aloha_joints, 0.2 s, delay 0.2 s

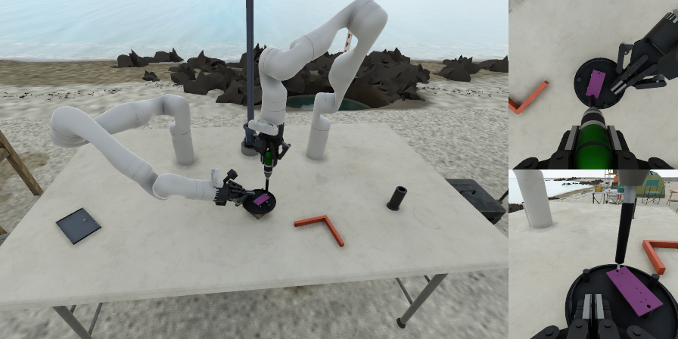R joints -34 78 -56 110 -15 31 122, 400 -44 76, -24 89 -39, 96 26 0, 3. L joints 9 33 -52 86 26 73 151, 415 25 248, 0 -1 -100, -57 -82 1, 30. Camera 1085 -98 741, -78 9 -62, 9 100 2
[0.154, 0.582, -0.906, 1.498, 0.461, 1.279, 2.641, 0.35, -0.586, 1.370, -0.975, 1.917, -0.265, 0.541, 2.123, 0.04]

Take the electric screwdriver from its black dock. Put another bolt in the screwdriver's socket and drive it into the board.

[0.153, 0.582, -0.905, 1.502, 0.462, 1.274, 2.640, 0.01, -0.579, 1.373, -0.966, 1.914, -0.261, 0.535, 2.122, 0.05]
